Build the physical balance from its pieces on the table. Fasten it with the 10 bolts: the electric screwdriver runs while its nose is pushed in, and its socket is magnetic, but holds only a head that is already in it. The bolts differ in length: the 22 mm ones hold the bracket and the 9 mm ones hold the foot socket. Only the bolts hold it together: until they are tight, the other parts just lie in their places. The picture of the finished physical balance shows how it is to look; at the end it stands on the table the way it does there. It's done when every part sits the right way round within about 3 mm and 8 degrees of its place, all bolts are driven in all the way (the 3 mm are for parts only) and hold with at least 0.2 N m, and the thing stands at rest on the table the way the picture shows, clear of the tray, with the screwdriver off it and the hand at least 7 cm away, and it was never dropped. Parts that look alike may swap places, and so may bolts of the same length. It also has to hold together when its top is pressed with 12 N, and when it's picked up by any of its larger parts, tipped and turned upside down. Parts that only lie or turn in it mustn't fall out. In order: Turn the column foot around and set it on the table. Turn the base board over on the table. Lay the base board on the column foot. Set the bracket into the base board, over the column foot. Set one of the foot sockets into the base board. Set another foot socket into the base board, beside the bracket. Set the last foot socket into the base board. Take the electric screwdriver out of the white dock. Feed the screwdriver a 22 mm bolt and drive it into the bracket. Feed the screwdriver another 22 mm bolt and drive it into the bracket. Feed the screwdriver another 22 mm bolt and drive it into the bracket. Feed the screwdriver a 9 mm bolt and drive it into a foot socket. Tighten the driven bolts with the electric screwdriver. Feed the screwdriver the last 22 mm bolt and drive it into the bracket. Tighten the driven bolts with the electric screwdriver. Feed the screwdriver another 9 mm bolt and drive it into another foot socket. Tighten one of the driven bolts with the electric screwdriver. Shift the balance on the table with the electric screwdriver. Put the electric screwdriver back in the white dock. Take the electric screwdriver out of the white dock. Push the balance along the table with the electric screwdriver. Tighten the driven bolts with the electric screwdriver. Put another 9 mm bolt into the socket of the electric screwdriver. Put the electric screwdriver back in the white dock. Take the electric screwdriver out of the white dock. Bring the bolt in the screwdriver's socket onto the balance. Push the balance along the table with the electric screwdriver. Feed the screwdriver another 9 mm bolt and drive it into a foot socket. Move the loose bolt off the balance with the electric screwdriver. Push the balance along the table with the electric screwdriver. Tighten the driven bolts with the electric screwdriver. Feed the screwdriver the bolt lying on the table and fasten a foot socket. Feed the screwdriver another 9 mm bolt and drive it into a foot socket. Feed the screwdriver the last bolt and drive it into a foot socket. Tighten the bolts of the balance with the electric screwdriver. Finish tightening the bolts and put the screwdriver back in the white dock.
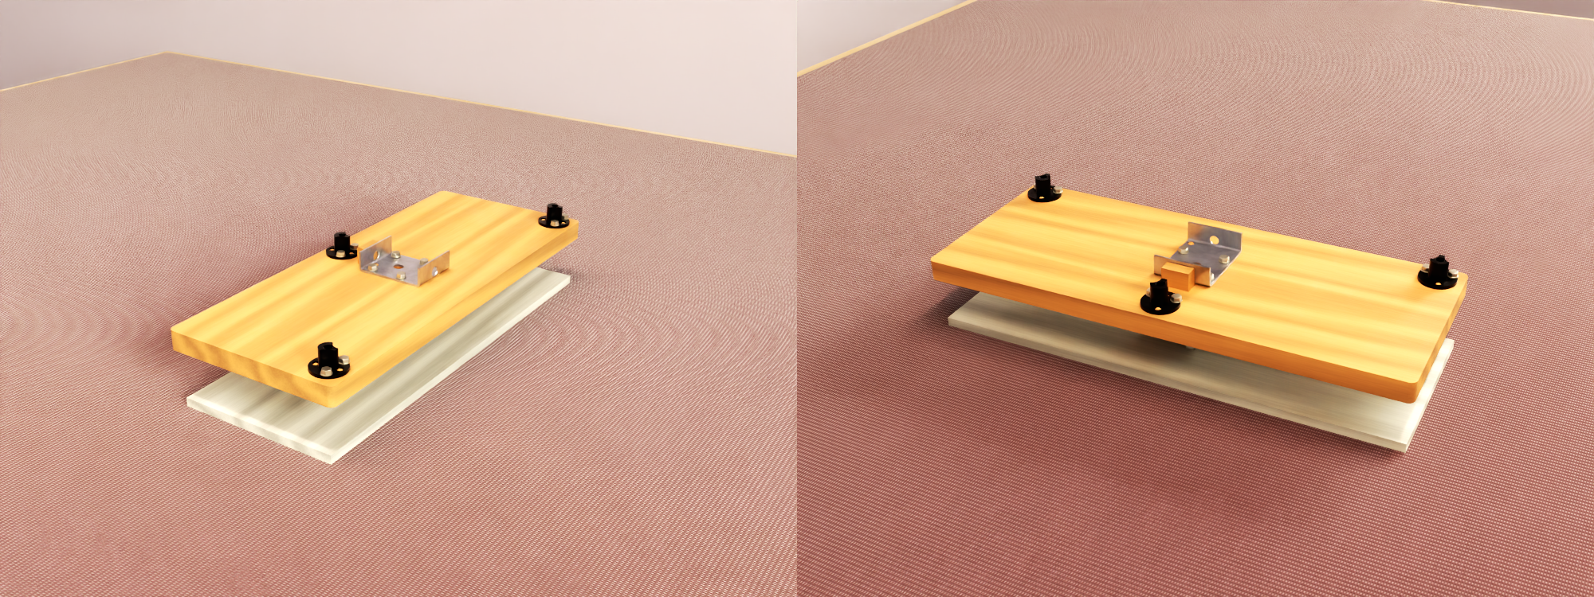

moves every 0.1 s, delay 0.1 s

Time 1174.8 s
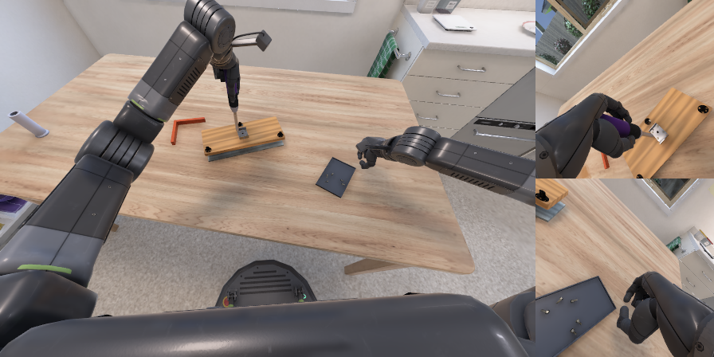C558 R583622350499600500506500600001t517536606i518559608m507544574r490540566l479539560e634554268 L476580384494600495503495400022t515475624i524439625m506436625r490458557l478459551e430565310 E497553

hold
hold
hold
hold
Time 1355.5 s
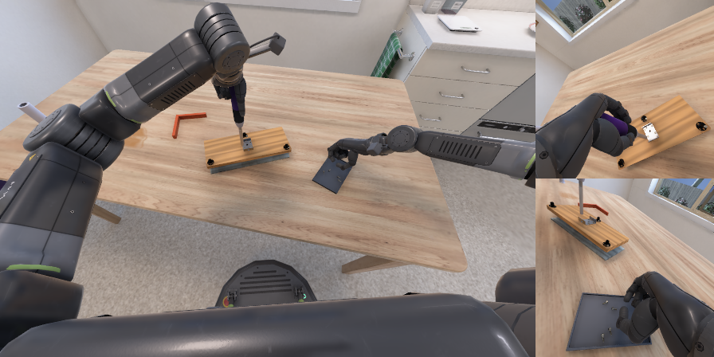C558 R558630351472595485446498584002t517535606i518559607m506543574r490540566l478539560e624550281 L478582365507600496531494405019t515471623i523440624m507433624r489456556l478458551e415558308 E497553

hold
hold
hold
hold
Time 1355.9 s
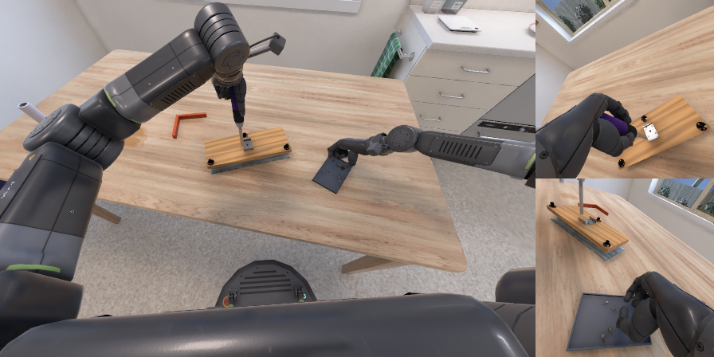C558 R558630351472595485446498584002t517535606i518559607m506543574r490540566l478539560e624550281 L478582365507600496531494405019t516470623i523440624m507433624r489456556l478458551e416558308 E497553

hold
hold
hold
hold
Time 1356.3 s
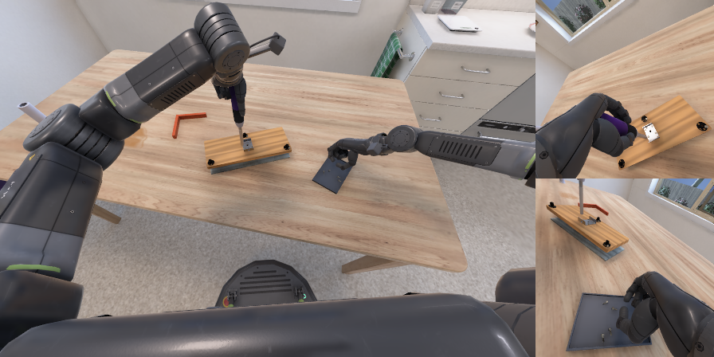C558 R558630351472595485446498584002t517535606i518559607m506543574r490540566l478539560e624550281 L478582365507600496531494405019t516470623i523440624m507433624r489456556l478458551e416558308 E497553

hold
hold
hold
hold
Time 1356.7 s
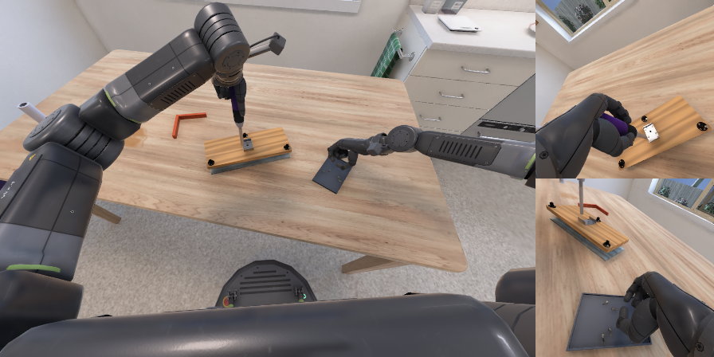C558 R558630351472595485446498584002t517535606i518559607m506543574r490540566l478539560e624550281 L478582365507600496531494405019t516470623i523440624m507433624r489456556l478458551e416558308 E497553

hold
hold
hold
hold
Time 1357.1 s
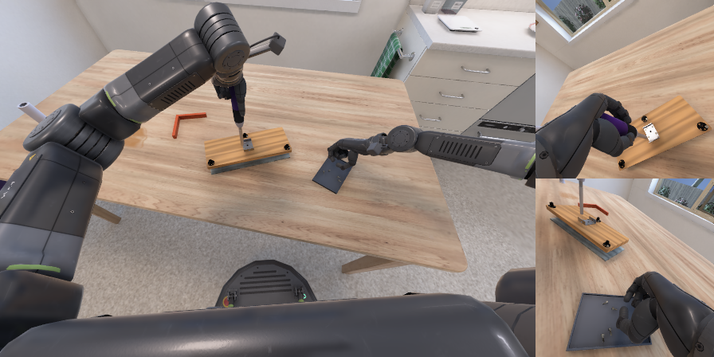C558 R558630351472595485446498584002t517535606i518559607m506543574r490540566l478539560e624550281 L478582365507600496531494405019t516470623i523440624m507433624r489456556l478458551e416558308 E497553

hold
hold
hold
hold
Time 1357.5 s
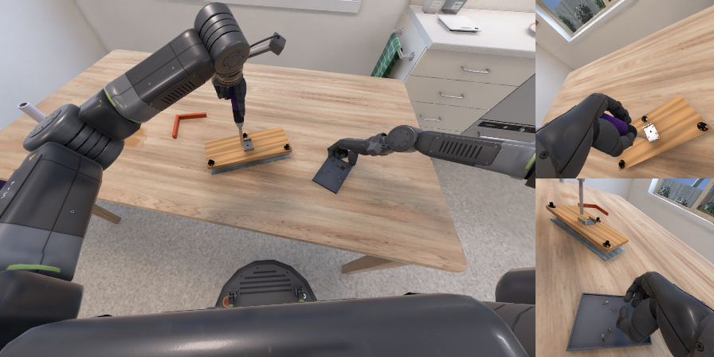C558 R558630351472595485446498584002t517535606i518559607m506543574r490540566l478539560e624550281 L478582365507600496531494405019t516470623i523440624m507433624r489456556l478458551e416558308 E497553

hold
hold
hold
hold
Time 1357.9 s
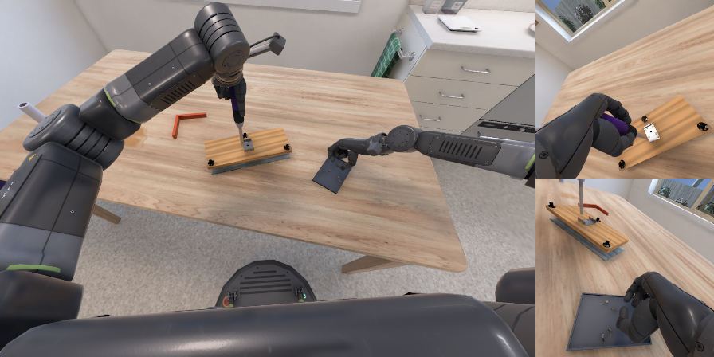C558 R558630351472595485446498584002t517535606i518559607m506543574r490540566l478539560e624550281 L478582365507600496531494405019t516470623i523440624m507433624r489456556l478458551e416558308 E497553

hold
hold
hold
hold
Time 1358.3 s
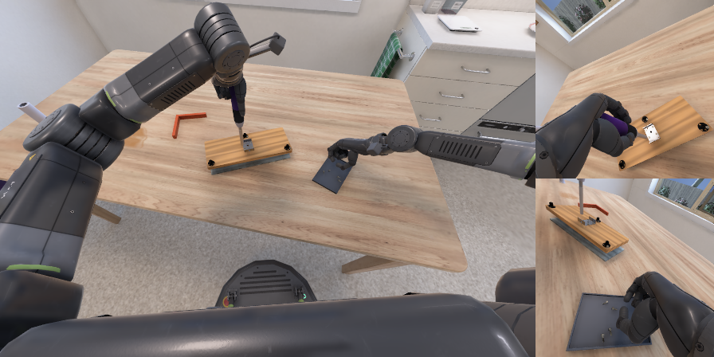C558 R558630351472595485446498584002t517535606i518559607m506543574r490540566l478539560e624550281 L478582365507600496531494405019t516470623i523440624m507433624r489456556l478458551e416558308 E497553

hold
hold
hold
hold
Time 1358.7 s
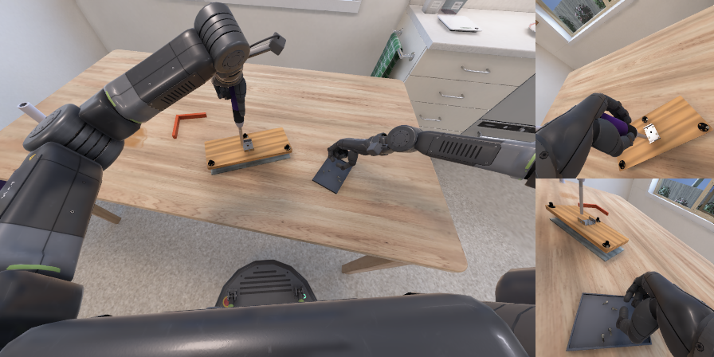C558 R558630351472595485446498584002t517535606i518559607m506543574r490540566l478539560e624550281 L478582365507600496531494405019t516470623i523440624m507433624r489456556l478458551e416558308 E497553

hold
hold
L503498498
L508498496
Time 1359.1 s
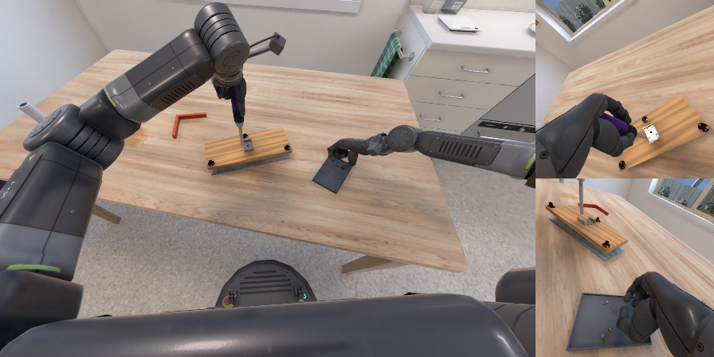C558 R558630351472595485446498584002t517535606i518559607m506543574r490540566l478539560e624550281 L479582365507600496531494405019t516470623i523440624m507433624r489456556l478458551e416558308 E497553

L509503496
L504508497
L500508498
L498503499
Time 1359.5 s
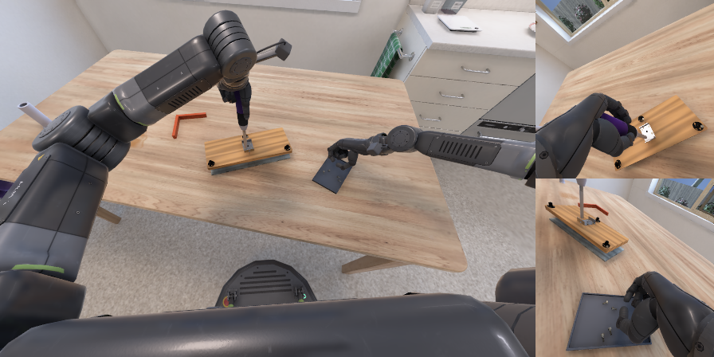C558 R558630351472595485446498584002t517535606i518559607m506543574r490540566l478539560e624550281 L481585364506600495531494405019t516470623i523440624m507433624r489456556l478458551e417560308 E497553

Lt498481494
hold
hold
hold
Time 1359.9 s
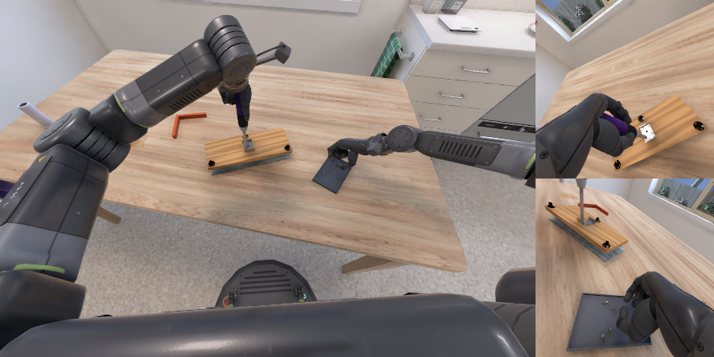C558 R558630351472595485446498584002t517535606i518559607m506543574r490540566l478539560e624550281 L481585364507600496531494405019t516470623i523440624m507433624r489456556l478458551e417560308 E497553

hold
hold
hold
hold
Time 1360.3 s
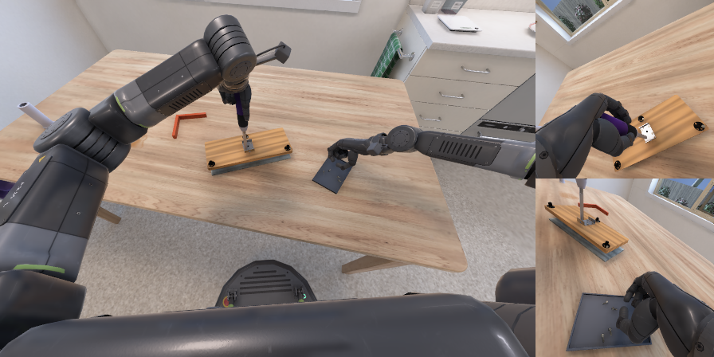C558 R558630351472595485446498584002t517535606i518559607m506543574r490540566l478539560e624550281 L481585364507600496531494405019t516470623i523440624m507433624r489456556l478458551e417560308 E497553

hold
hold
Li499500500
hold
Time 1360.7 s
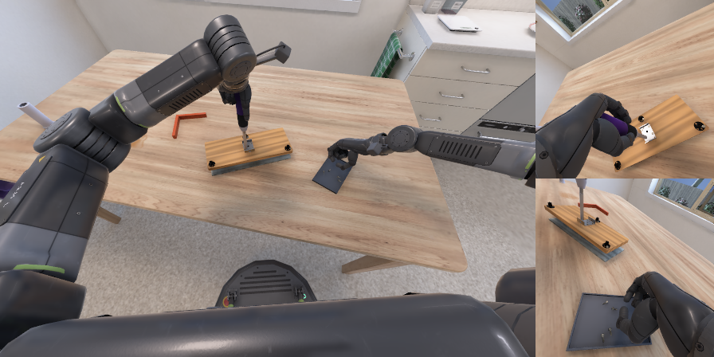C558 R558630351472595485446498584002t517535606i518559607m506543574r490540566l478539560e624550281 L481585364507600496531494405019t516470623i523440624m507433624r489456556l478458551e417560308 E497553

hold
Li500501500
hold
hold
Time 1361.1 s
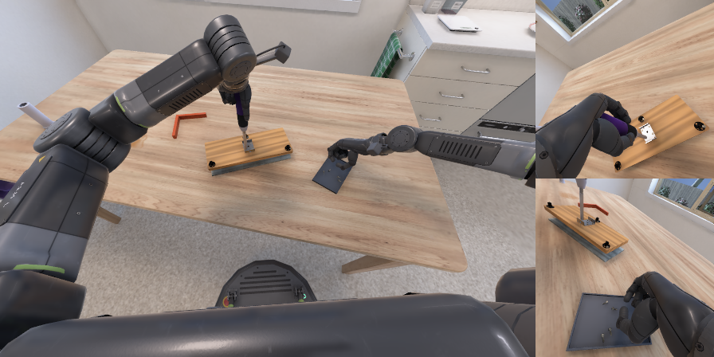C558 R558630351472595485446498584002t517535606i518559607m506543574r490540566l478539560e624550281 L481585364507600496531494405019t516470623i523439624m507433624r489456556l478458551e417560308 E497553

L498498498
L498499498
L498500499
L499501499500502500500
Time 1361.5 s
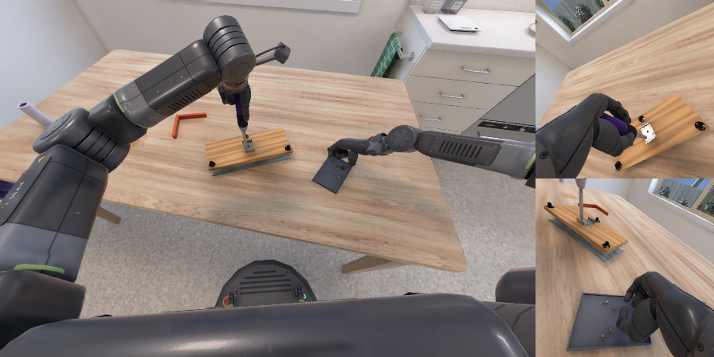C558 R558630351472595485446498584002t517535606i518559607m506543574r490540566l478539560e624550281 L481586364507600496531494405019t516470623i523439624m507433624r489456556l478458551e417560308 E497553

L499501499500507500500
L500500498500513499500
L499498497500517499500
L500498496500519500500
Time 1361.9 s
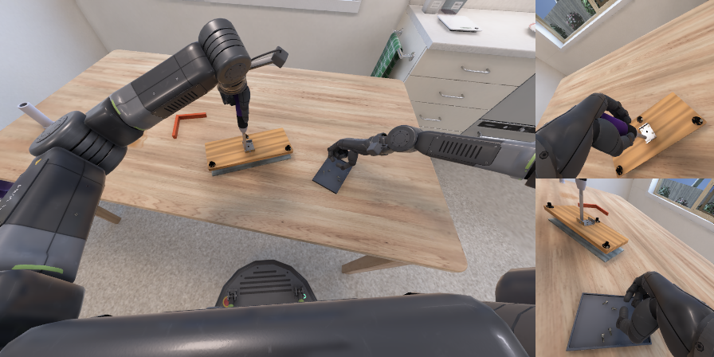C558 R558630351472595485446498584002t517535606i518559607m506543574r490540566l478539560e624550281 L481586363506600494516493401019t515470623i523439624m507433624r489456556l478458551e414561307 E497553

L500498496500520500500
L500498497500520499500
L499498497500519499500e488500495
L499499497500519499500
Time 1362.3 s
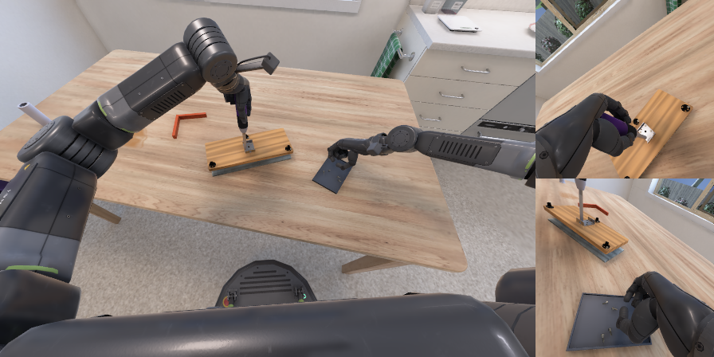C558 R558630351472595485446498584002t517535606i518559607m506543574r490540566l478539560e624550281 L481586363504600493491493401019t515470623i523439624m507433624r489456556l478458551e411562306 E497553

L498499497500520500500
L499499497500520499500
L498499497500520499500
L498499497500520499500
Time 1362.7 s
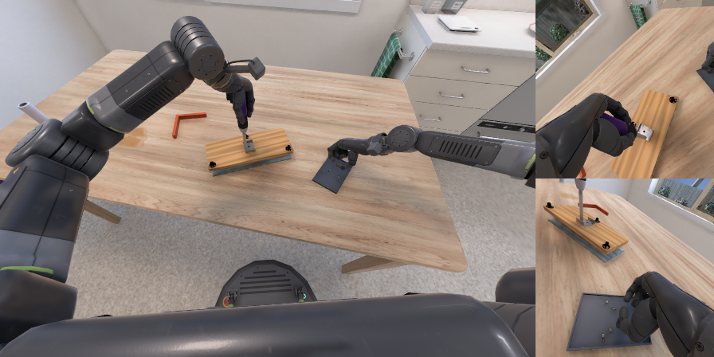C558 R558630351472595485446498584002t517535606i518559607m506543574r490540566l478539560e624550281 L481586362502600492461493408019t516470623i523439624m507433624r489456556l478458551e406562304 E497553

L498499496500520500500
L499499496500520500500
L499499496500520500500i501500500
L498499497500517499500m499515494
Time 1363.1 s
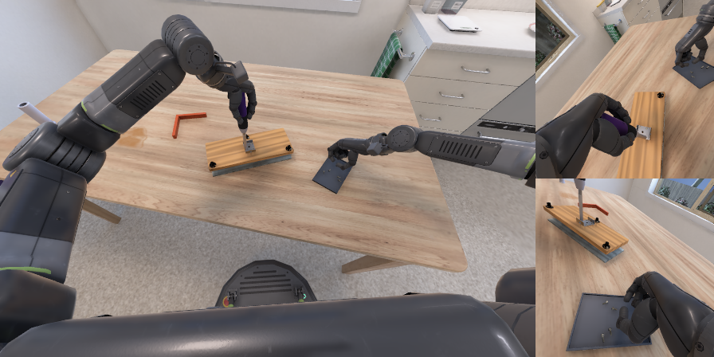C558 R558630351472595485446498584002t517535606i518559607m506543574r490540566l478539560e624550281 L481586361500600491440493421019t516470623i523439624m507433624r489456556l478458551e406563303 E497553

L498499498500510499500
Lt498482494i499504498m499513495
hold
Lm499514494
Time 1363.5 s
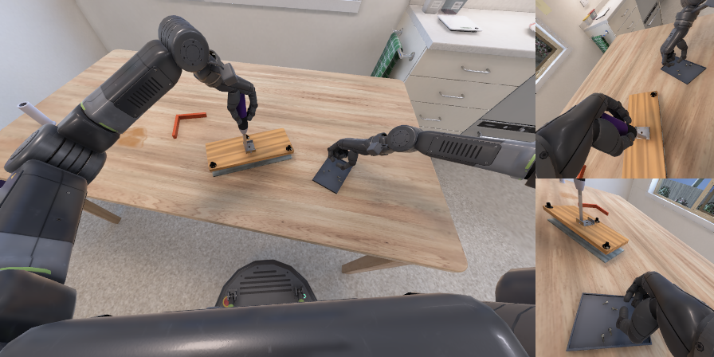C558 R558630351472595485446498584002t517535606i518559607m506543574r490540566l478539560e624550281 L481587360499600491430493429018t516470623i523441623m506433624r489456556l478458551e405564303 E497553

Li499502499
hold
hold
hold
